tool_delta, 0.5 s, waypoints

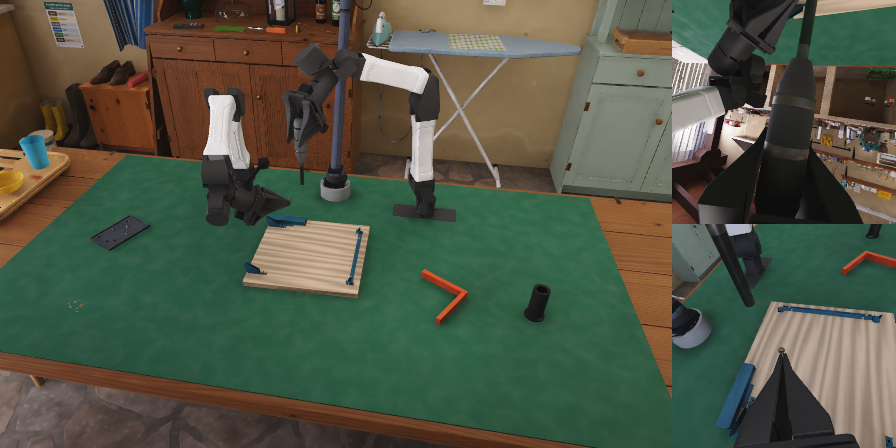R -136 764 1179, 84 52 16, 21 -5 -98, 1. L -104 587 1194, -52 48 -71, 81 0 -59, 35. Camera 916, 0 58 82, 100 0 0

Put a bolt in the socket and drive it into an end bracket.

R526484529505508504499 L500500500500500500490
